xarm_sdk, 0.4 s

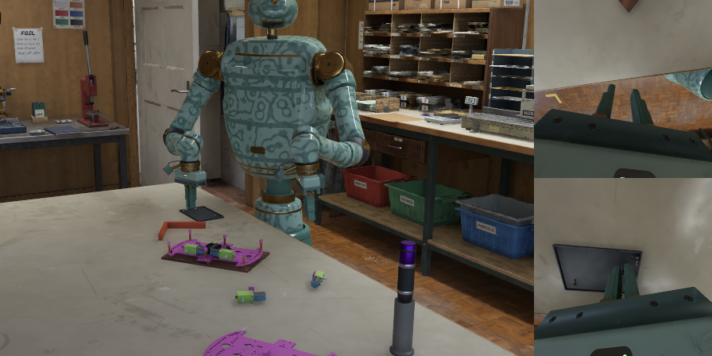R 332 -159 29, 0 0 -100, -17 -99 0, 6. L 472 367 109, -6 6 -100, -79 -62 1, 28. Base. Camera 2063 1158 626, -84 -49 -23, -51 86 1
right.set_servo_cartesian([331.5, -158.7, 29.0, 179.9, 0.0, -9.6])
right.set_gripper_position(49)
left.set_servo_cartesian([471.8, 367.2, 108.5, 179.5, 4.8, -52.1])
left.set_gripper_position(218)
base.move(0.0, 0.0, 0.0)

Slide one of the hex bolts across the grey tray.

right.set_servo_cartesian([355.0, -112.7, 28.1, 179.9, 0.2, -19.9])
right.set_gripper_position(38)
left.set_servo_cartesian([471.8, 367.4, 108.4, 179.5, 4.8, -52.1])
